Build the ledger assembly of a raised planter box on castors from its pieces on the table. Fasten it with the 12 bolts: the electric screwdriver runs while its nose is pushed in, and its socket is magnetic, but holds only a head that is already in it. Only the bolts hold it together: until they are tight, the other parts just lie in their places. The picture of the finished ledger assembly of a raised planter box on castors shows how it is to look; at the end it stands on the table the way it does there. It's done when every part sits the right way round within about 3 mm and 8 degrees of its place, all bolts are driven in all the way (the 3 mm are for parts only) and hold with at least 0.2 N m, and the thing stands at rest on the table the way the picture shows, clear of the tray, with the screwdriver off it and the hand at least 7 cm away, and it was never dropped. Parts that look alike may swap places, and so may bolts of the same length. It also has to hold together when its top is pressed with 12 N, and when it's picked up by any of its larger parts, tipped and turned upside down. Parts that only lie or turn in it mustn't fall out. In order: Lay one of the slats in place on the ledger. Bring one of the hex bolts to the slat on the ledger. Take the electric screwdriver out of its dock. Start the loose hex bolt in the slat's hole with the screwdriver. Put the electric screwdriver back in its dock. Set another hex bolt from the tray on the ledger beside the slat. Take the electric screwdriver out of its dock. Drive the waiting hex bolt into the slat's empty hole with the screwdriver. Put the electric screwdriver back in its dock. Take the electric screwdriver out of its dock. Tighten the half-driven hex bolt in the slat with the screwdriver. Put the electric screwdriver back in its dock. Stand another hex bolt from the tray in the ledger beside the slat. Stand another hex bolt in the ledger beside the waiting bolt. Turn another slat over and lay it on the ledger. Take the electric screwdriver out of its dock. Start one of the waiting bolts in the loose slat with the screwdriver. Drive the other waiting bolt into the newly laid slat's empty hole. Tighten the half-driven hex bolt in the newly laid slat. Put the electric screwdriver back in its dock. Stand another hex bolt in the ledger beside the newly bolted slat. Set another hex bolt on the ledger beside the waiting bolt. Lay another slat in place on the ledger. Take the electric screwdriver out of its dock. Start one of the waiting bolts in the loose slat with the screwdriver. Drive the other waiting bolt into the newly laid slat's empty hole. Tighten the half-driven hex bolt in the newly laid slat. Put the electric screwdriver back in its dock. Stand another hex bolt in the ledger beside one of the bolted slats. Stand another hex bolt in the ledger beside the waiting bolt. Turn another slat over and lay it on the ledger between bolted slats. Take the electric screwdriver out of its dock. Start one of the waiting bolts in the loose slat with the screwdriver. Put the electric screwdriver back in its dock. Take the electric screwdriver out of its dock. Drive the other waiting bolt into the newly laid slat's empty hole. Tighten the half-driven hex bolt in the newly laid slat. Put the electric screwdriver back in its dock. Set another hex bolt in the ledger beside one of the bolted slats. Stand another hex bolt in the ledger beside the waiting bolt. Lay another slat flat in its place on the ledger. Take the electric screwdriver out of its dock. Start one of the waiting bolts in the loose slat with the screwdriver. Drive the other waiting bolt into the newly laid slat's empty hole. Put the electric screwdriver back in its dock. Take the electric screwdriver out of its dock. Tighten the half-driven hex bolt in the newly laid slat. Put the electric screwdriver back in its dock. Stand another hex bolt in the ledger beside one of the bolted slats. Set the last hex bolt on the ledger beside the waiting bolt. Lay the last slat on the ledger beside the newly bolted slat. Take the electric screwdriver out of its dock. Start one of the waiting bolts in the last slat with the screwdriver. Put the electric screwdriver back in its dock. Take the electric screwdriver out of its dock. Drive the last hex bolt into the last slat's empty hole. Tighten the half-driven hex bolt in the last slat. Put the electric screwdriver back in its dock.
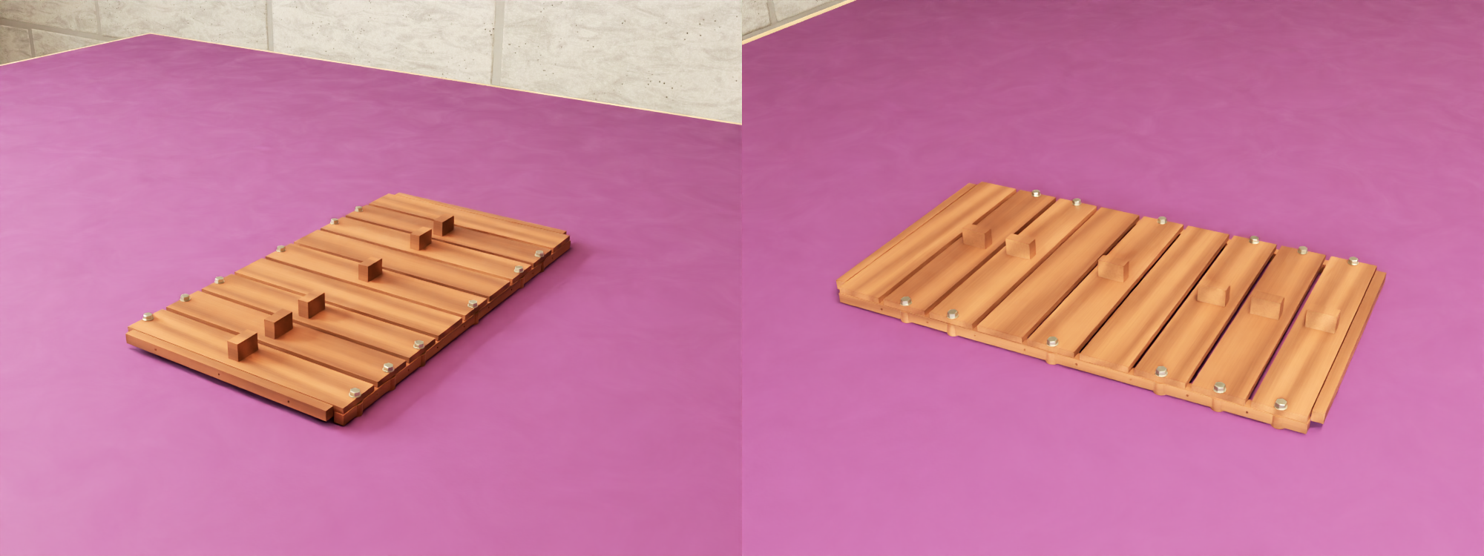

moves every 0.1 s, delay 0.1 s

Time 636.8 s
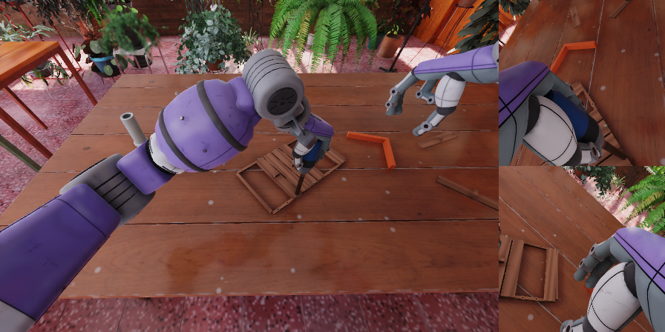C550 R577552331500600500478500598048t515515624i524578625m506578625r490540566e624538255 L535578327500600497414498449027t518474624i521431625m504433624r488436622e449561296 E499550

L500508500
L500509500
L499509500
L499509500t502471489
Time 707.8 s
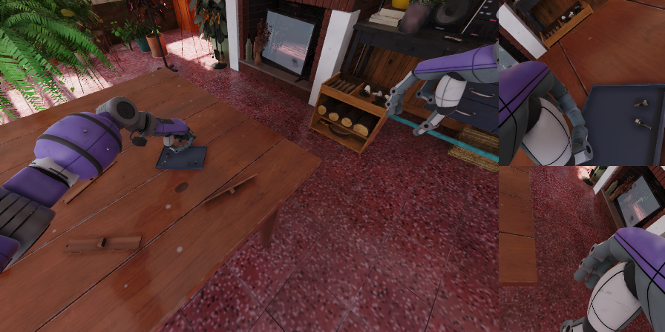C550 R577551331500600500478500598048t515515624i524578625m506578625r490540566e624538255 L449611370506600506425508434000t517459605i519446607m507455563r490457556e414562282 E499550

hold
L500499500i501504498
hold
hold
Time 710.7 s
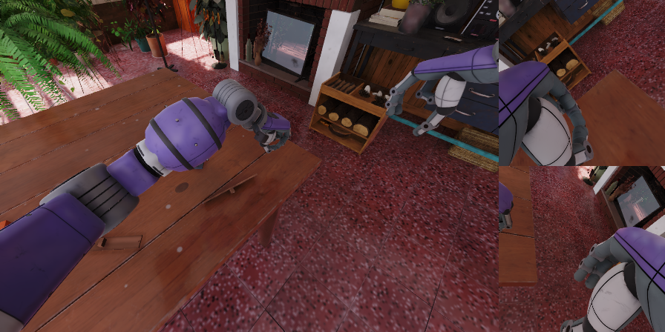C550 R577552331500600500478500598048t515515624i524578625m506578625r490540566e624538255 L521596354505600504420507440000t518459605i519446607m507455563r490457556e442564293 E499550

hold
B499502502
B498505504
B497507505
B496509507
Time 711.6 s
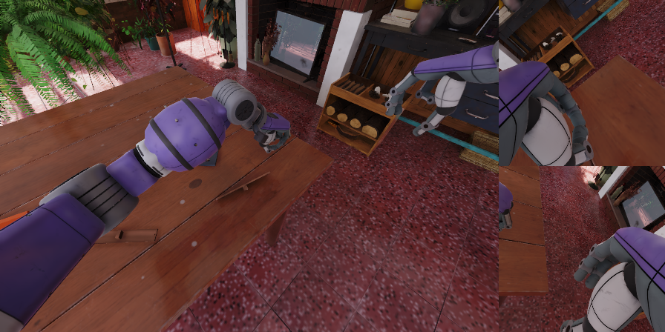C550 R577552331500600500478500598048t515515624i524578625m506578625r490540566e624538255 L521596354505600504420507440000t518459605i519446607m507455563r490457556e442564293 E499550

B491521516
B491522517
B491524518
B490526519
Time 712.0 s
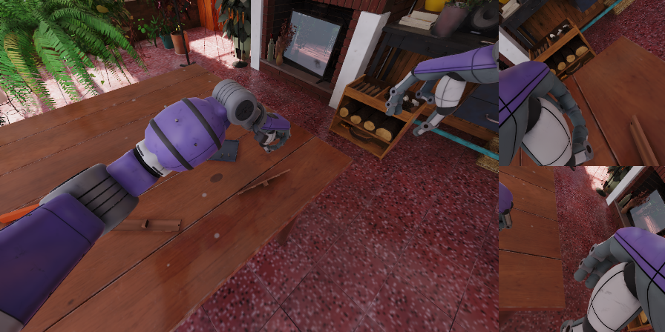C550 R577552331500600500478500598048t515515624i524578625m506578625r490540566e626538255 L521596354505600504420507440000t518459605i519446607m507455563r490457556e444564294 E499550

B488528521
B487529523
B487531524
B487532524
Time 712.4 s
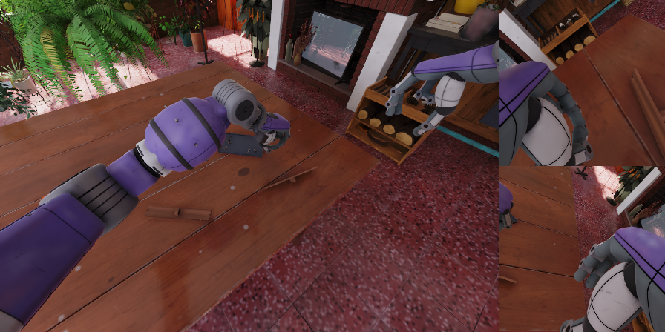C550 R577552331500600500478500598048t515515624i524578625m506578625r490540566e624538255 L521596354505600504420507440000t518459605i519446607m507455563r490457556e442564293 E499550

B486534526
B485536527
B485536527
B485537528
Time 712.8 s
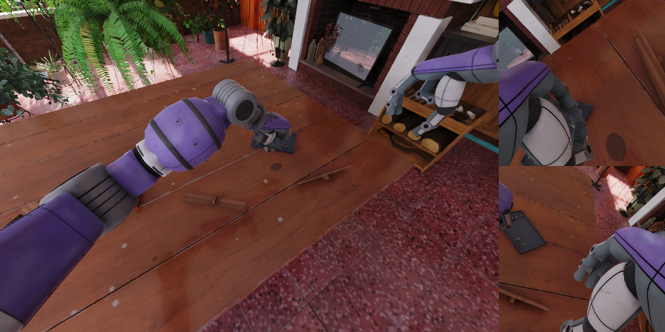C550 R577552331500600500478500598048t515515624i524578625m506578625r490540566e626538254 L521596354506600504420507440000t518459605i519446607m507455563r490457556e445564295 E499550

B484538529
B483539530
B483539531
B483540531
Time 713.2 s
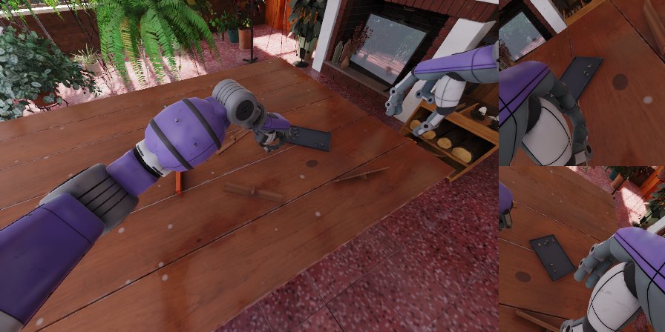C550 R577552331500600500478500598048t515515624i524578625m506578625r490540566e627538254 L521596354506600504420507440000t518459605i519446607m507455563r490457556e445564295 E499550

B483540531
B483540530
B483541531
B484540530
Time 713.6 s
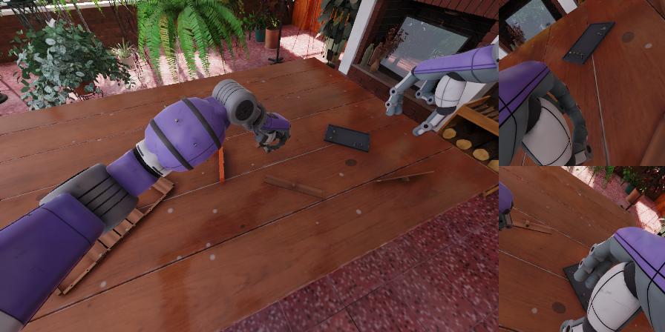C550 R577552331500600500478500598048t515515624i524578625m506578625r490540566e624538255 L521596354506600504420507440000t518459605i519446607m507455563r490457556e442564293 E499550

B483541531
B483540531
B483540531
B484539530
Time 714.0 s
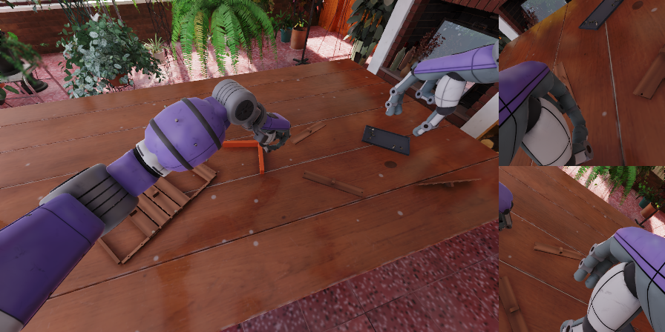C550 R577552331500600500478500598048t515515624i524578625m506578625r490540566e627538254 L521596354506600504420507440000t518459605i519446607m507455563r490457556e445564295 E499550

B484538529
B485536528
B485536527
Lt500498499 B485535526
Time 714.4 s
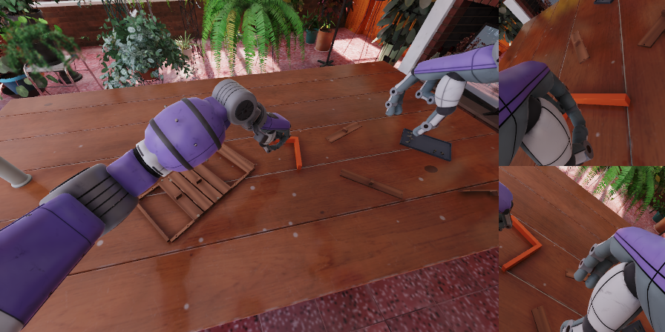C550 R577552331500600500478500598048t515515624i524578625m506578625r490540566e626538254 L521596354506600504420507440000t518459605i519446607m507455563r490457556e445564295 E499550

B486533525
B487532525
B487531524
B488529522
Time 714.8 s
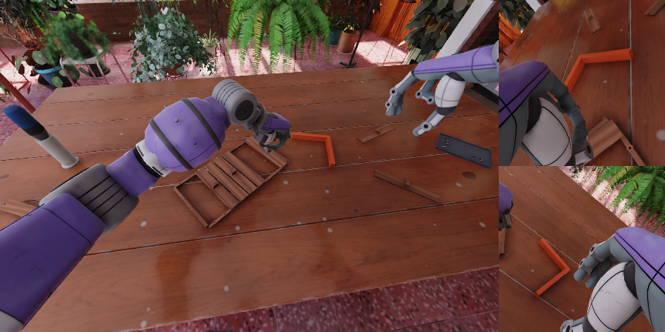C550 R577552331500600500478500598048t515515624i524578625m506578625r490540566e624538255 L521596354506600504420507440000t518459605i519447607m507455563r490457556e442564293 E499550

B489528521
B490525519
B490524518
B491522517
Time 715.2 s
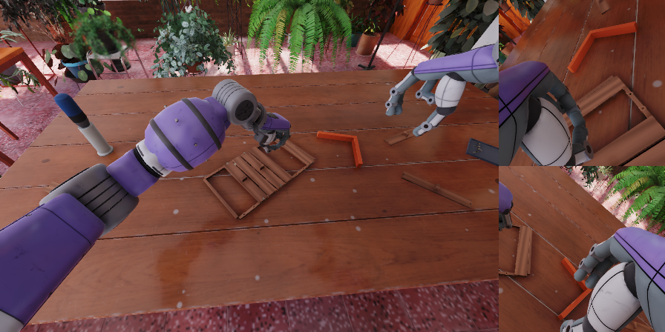C550 R577552331500600500478500598048t515515624i524578625m506578625r490540566e626538254 L521596354506600504420507440000t518459605i519447607m507455563r490457556e444564294 E499550

B492520516
B493518514
B493516512
B494514510
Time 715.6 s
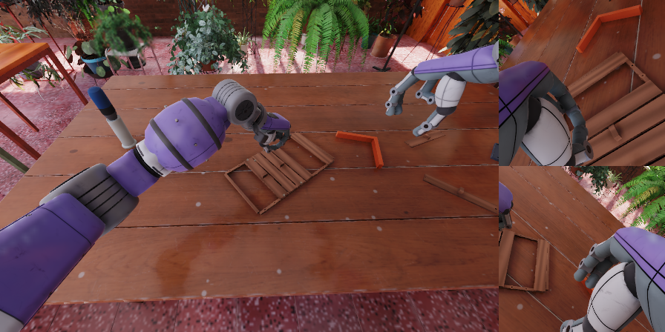C550 R577552331500600500478500598048t515515624i524578625m506578625r490540566e625538255 L521596354506600504420507440000t518459605i519447607m507455563r490457556e443564294 E499550

B495511508
B497509507
B498506505
B499504503
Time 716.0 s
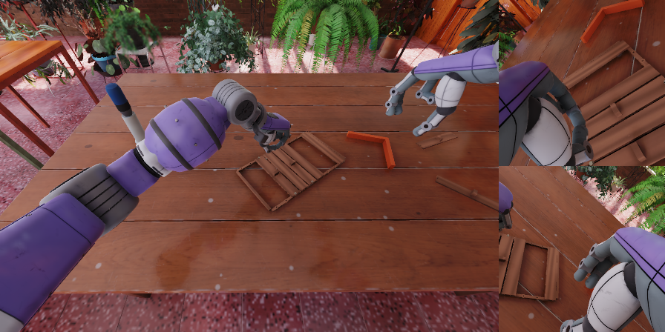C550 R577552331500600500478500598048t515515624i524578625m506578625r490540566e624538255 L521596354506600504420507440000t518459605i519447607m507455563r490457556e443564293 E499550

hold
hold
hold
hold
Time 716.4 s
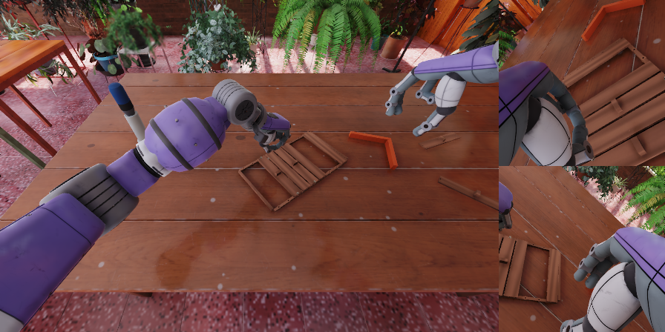C550 R577552331500600500478500598048t515515624i524578625m506578625r490540566e624538255 L521596354505600504420507440000t518459605i519447607m507455563r490457556e442564293 E499550

Li500504497
hold
Li501504497
hold
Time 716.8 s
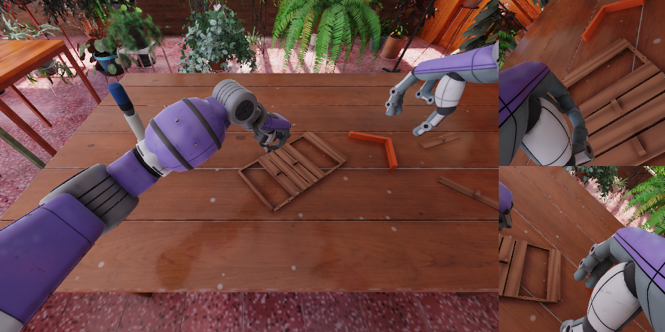C550 R577552331500600500478500598048t515515624i524578625m506578625r490540566e624538255 L521596354505600504420507440000t518460605i519447607m507455563r490457556e442564293 E499550

hold
hold
hold
L500498500
L500495500
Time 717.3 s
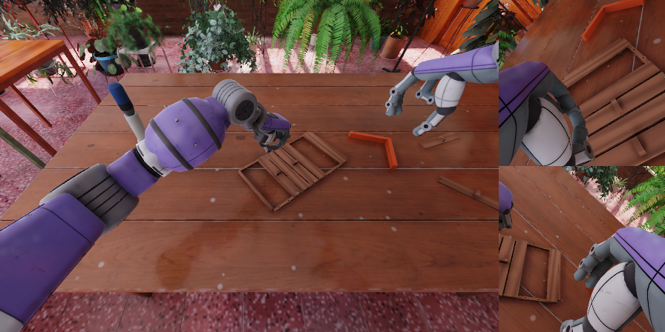C550 R577552331500600500478500598048t515515624i524578625m506578625r490540566e624538255 L521596354505600504420507440000t518460605i519447607m507455563r490457556e442564293 E499550

L500502501
L500520502500501500500
L501532503
L501531503500501501500
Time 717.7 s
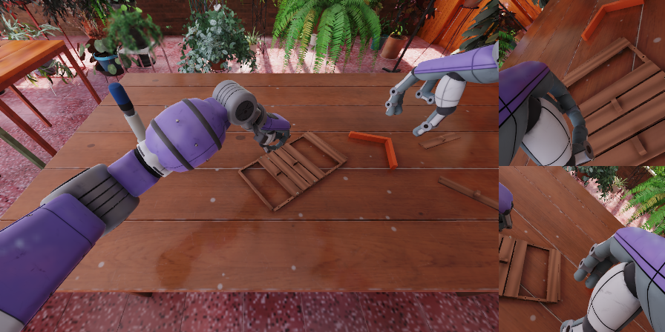C550 R577552331500600500478500598048t515515624i524578625m506578625r490540566e624538255 L521596355505600504420507440000t518460605i519447607m507455563r490457556e443565293 E499550

L501522502
L500510500
hold
hold
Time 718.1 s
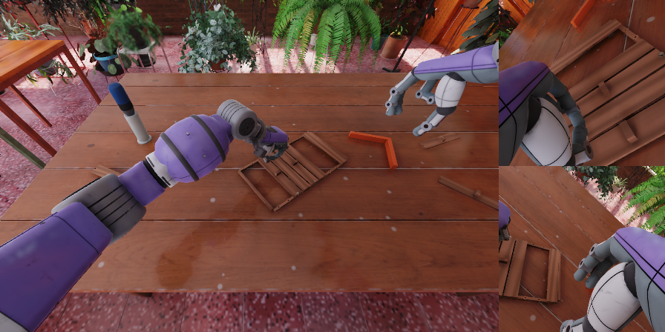C550 R577552331500600500478500598048t515515624i524578625m506578625r490540566e624538255 L522608355505600504419506442000t518460605i519447607m507455563r490457556e444568291 E499550

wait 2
L500501500
L500503500
L500505500
L500505500
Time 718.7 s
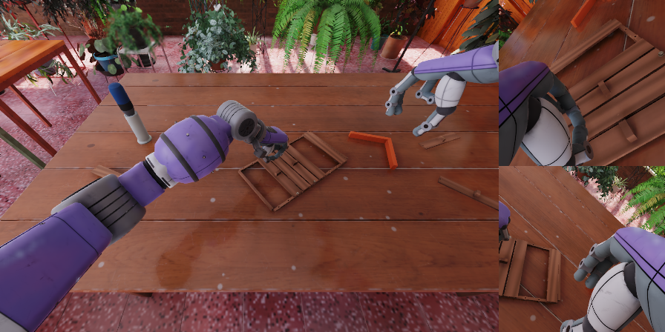C550 R577552331500600500478500598048t515515624i524578625m506578625r490540566e624538255 L522608355505600504419506441000t518460605i519447607m507455563r490457556e444568291 E499550

L500504500t501498500
L499504500
L499505500
L499505500t500497499
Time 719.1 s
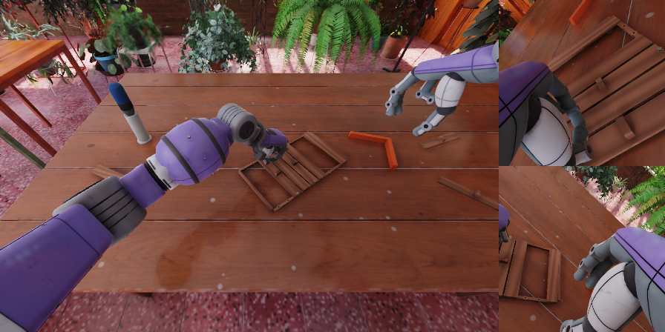C550 R577552331500600500478500598048t515515624i524578625m506578625r490540566e624538255 L521610355505600504419506442000t518460606i519447607m507455563r490457556e445569290 E499550

L500504500t500496498i500502500
L500503500
L500502500i500501500m500500501r500500501
Lt500500499i500499500m500502503r500502504
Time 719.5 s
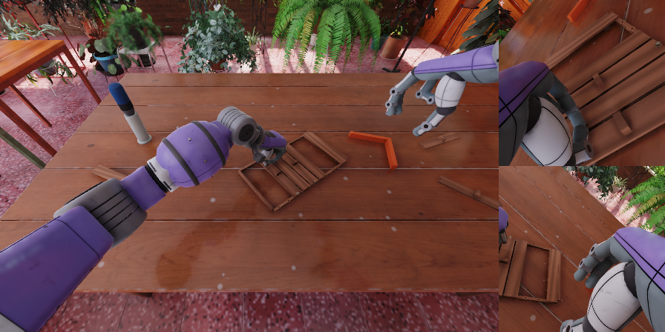C550 R577552331500600500478500598048t515515624i524578625m506578625r490540566e624538255 L521612355505600504419506441000t518459606i519448606m507455563r490457556e445569290 E499550

Lt499504500i499496501m500503507r500501506
Lt499505501i499495502m500501510r500502508
Li499496501r500502507
Lr500501504
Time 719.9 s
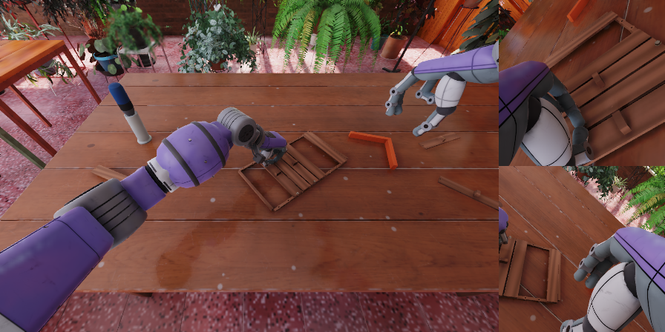C550 R577552331500600500478500598048t515515624i524578625m506578625r490540566e624538255 L521612355505600504419506441000t517462606i519444608m507458569r490459562e445569290 E499550

Li500499500r500500502
L501501499m500500501
hold
L500502499
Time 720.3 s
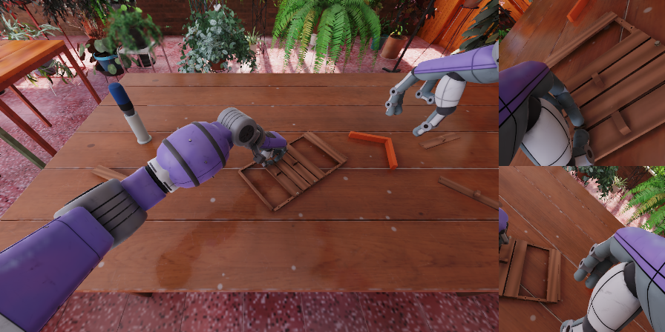C550 R577552331500600500478500598048t515515624i524578625m506578625r490540566e624538255 L521612355505600504419506441000t517464607i518442608m507457574r490460566e445569290 E499550

L499504500
L500500500
hold
hold
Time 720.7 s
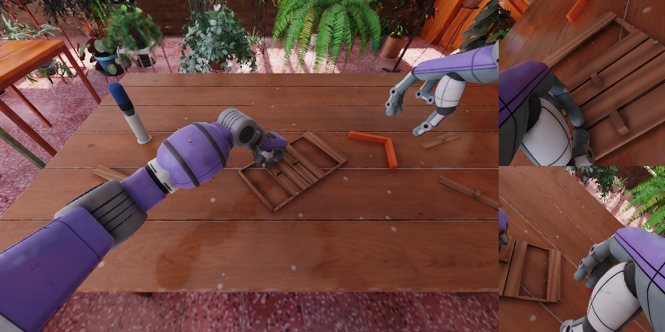C550 R577552331500600500478500598048t515515624i524578625m506578625r490540566e624538255 L521612355505600504419506441000t517464607i519442608m507457574r490460566e445570290 E499550

hold
hold
hold
hold
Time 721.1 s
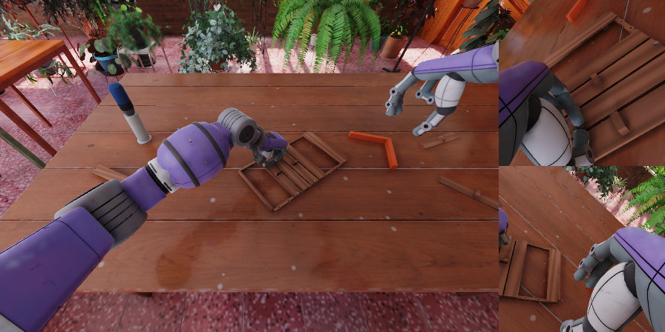C550 R577552331500600500478500598048t515515624i524578625m506578625r490540566e624538255 L522612355505600504419506441000t517464607i519442608m507457574r490460566e445569290 E499550

hold
L499500500500500499500
hold
hold
L501500501
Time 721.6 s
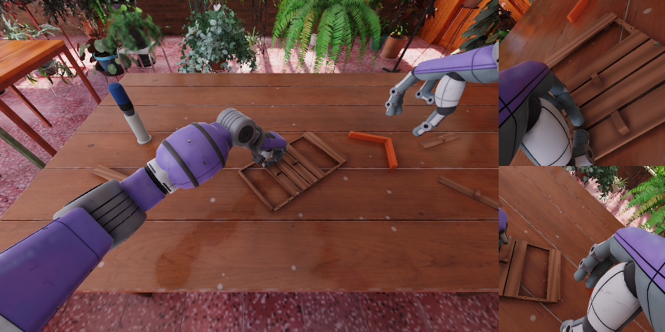C550 R577552331500600500478500598048t515515624i524578625m506578625r490540566e624538255 L521612355506600504419507441000t517464607i518442608m507457574r490460566e444570290 E499550

L502500501
L503500501
hold
L499500500
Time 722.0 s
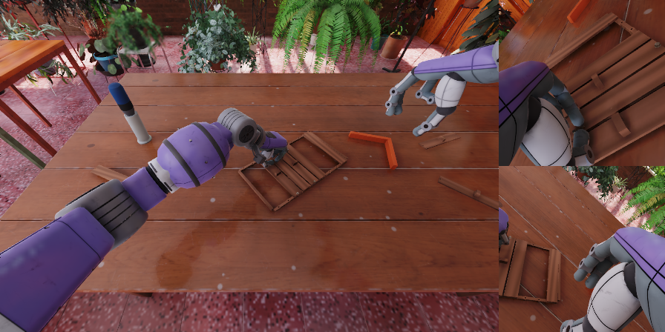C550 R577552331500600500478500598048t515515624i524578625m506578625r490540566e624538255 L522612355505600504419507441000t517464607i518442608m507457574r490460566e445570290 E499550

L496500498
L495500497
hold
L500500500
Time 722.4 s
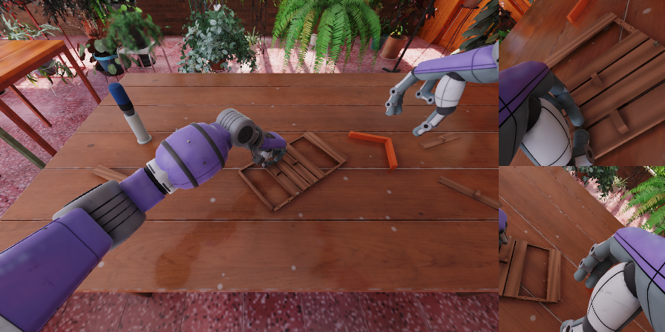C550 R577552331500600500478500598048t515515624i524578625m506578625r490540566e624538255 L521612355506600504419507442000t517464607i518442608m507457574r490460566e444570289 E499550

L503499502
L504499503
hold
hold
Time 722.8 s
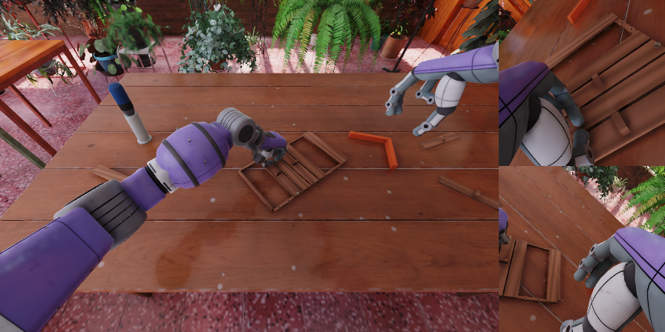C550 R577552331500600500478500598048t515515624i524578625m506578625r490540566e624538255 L522612355506600504419507441000t517464607i518442608m507457574r490460566e445570290 E499550

L499500499
L498499499t501501500i500499500
L498495499
L499491501t500502500i499498500
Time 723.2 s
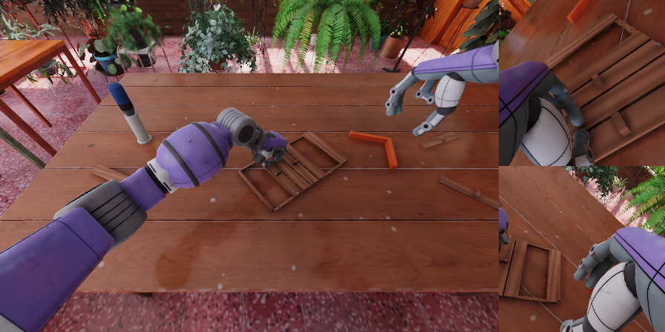C550 R577552331500600500478500598048t515515624i524578625m506578625r490540566e624538255 L522612355506600504419507442000t517464607i518442608m507457574r490460566e445570290 E499550

L498489503i500499500
L497489505t500503500i500498500
L495491506
L495493506
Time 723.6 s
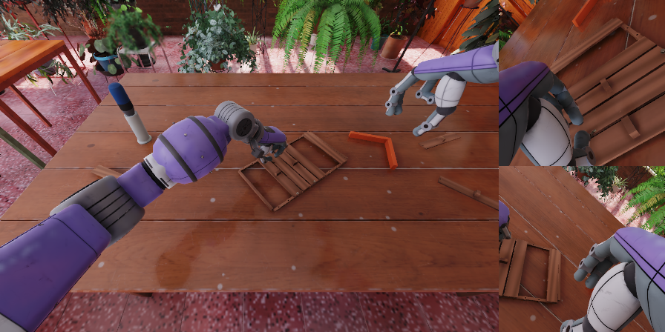C550 R577552331500600500478500598048t515515624i524578625m506578625r490540566e624538255 L520608356506600504419507441002t517466607i518440608m507457574r490460566e444568291 E499550

L497496504
hold
hold
L501499500
hold
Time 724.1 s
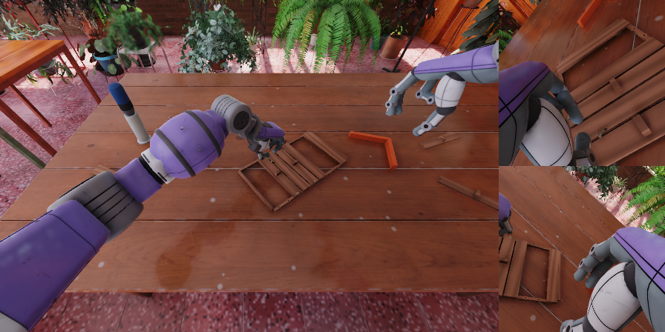C550 R577552331500600500478500598048t515515624i524578625m506578625r490540566e624538255 L519606358505600504419507441004t518467607i518439608m507457574r490460566e444567292 E499550

L500500500
hold
hold
L501502499
L501504498
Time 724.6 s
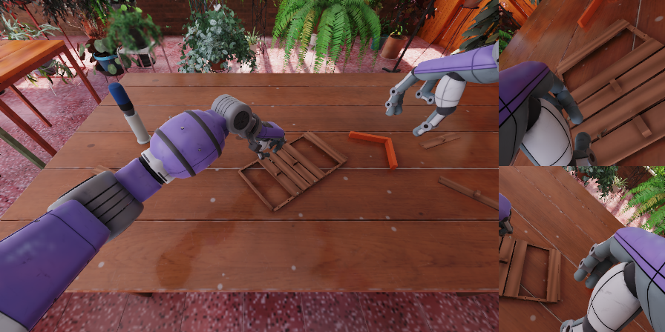C550 R577552331500600500478500598048t515515624i524578625m506578625r490540566e624538255 L519606358505600504419507441004t518467607i518439608m507457574r490460566e444567292 E499550

L502505498
L502505498
L502504498
L501504498
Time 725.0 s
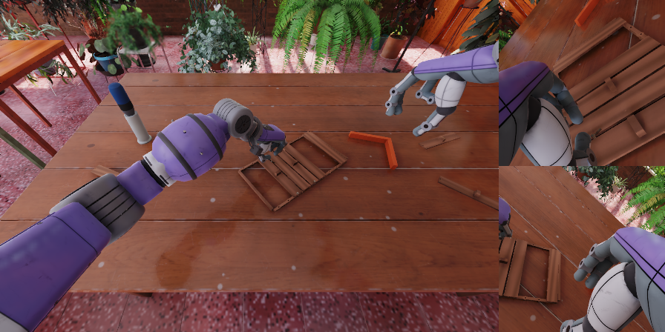C550 R577552331500600500478500598048t515515624i524578625m506578625r490540566e624538255 L520608357506600504419507441004t518467607i518439608m507457574r490460566e444568291 E499550

L502504498
L502505498
L502505498
L502505498
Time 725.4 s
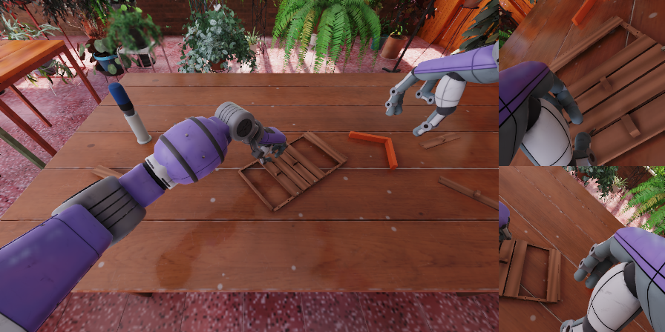C550 R577552331500600500478500598048t515515624i524578625m506578625r490540566e624538255 L521609356505600504419507441004t518467607i518439608m507457574r490460566e444568291 E499550

L502505498
L501505499
L500504499
L500504500
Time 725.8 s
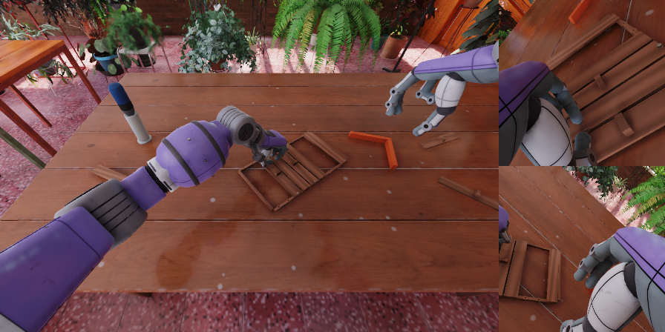C550 R577552331500600500478500598048t515515624i524578625m506578625r490540566e624538255 L521611356506600504419507441004t518467607i518439608m507457574r490460566e445569290 E499550

hold
hold
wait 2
L500502500
L500503500
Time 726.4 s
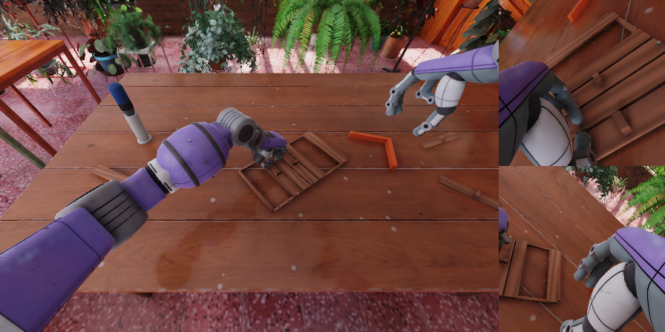C550 R577552331500600500478500598048t515515624i524578625m506578625r490540566e624538255 L521612356505600504419507441004t518467607i518439608m507457574r490460566e445570290 E499550

L500504499
L500500500
hold
hold
